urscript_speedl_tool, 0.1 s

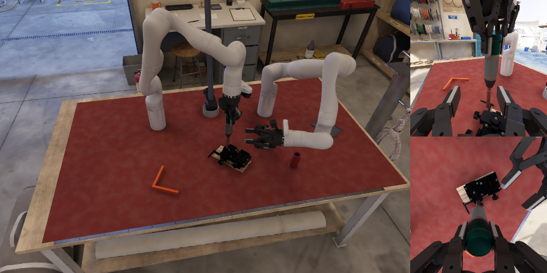R 109 794 897, 2 100 -1, 50 -1 -87, 33. L 197 858 849, -98 9 17, 17 0 98, 59. Camera 1093, 0 71 70, 100 0 0

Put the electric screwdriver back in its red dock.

speedl(in_tool([-0.030, 0.037, -0.014, 0.00, 0.00, 0.00]), a=5) # right
rq_move(254) # right
speedl(in_tool([0.026, 0.017, 0.036, 0.00, 0.19, 0.00]), a=5) # left
rq_move(80) # left
